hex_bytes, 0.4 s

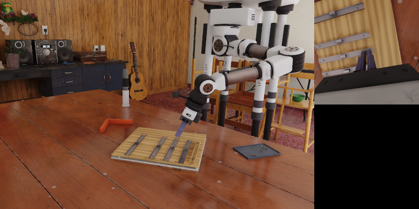R 93 386 969, -39 92 11, 27 0 96, 6. Base. Camera 439, 0 27 96, 100 -2 0

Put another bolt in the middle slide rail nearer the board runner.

7D9803857800800800F71800800800
